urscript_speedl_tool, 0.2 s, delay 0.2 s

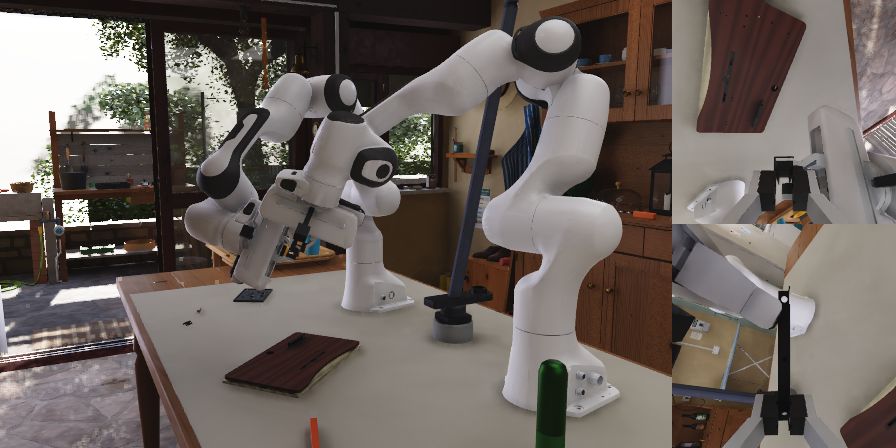R -99 231 1227, 86 21 -46, -37 88 -30, 7. L -78 203 1168, -35 91 24, -93 -37 3, 11. Camera 487, 0 14 99, 100 1 0

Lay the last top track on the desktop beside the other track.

speedl(in_tool([0.000, 0.000, 0.000, 0.00, 0.00, 0.00]), a=5) # right
rq_move(240) # right
speedl(in_tool([0.000, 0.000, 0.000, 0.00, 0.00, 0.00]), a=5) # left
rq_move(163) # left
